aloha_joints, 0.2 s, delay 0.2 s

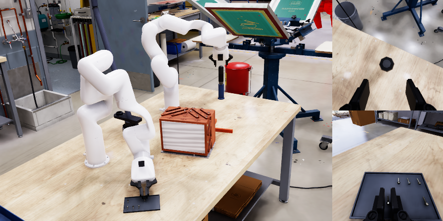R joints -5 16 10 153 -120 58 168, 462 -434 34, 58 -67 -47, -76 -65 0, 10. L joints -31 -29 -19 142 -43 61 -93, 219 688 270, -22 45 -87, 90 44 0, 62. Camera 1299 -1315 907, -57 73 -39, 80 59 -7
[-0.541, -0.511, -0.328, 2.474, -0.753, 1.068, -1.620, 0.70, -0.082, 0.276, 0.167, 2.676, -2.102, 1.012, 2.928, 0.12]

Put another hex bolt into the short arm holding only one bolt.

[-0.541, -0.511, -0.329, 2.474, -0.753, 1.068, -1.621, 0.70, -0.080, 0.302, 0.166, 2.667, -2.111, 1.024, 2.943, 0.12]
